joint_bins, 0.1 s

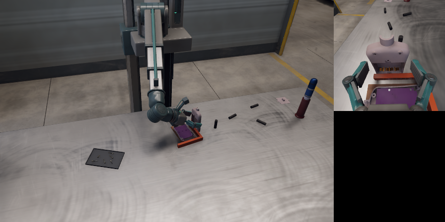R joints 11 70 127 100 56 -98 62, 650 72 60, -15 87 -47, 98 18 0, 88. Torso joints 670. Base. Camera 1572 -325 888, -76 21 -62, 26 97 1

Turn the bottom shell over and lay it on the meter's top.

129 127 128 128 130 127 127 233 128 128 128 128
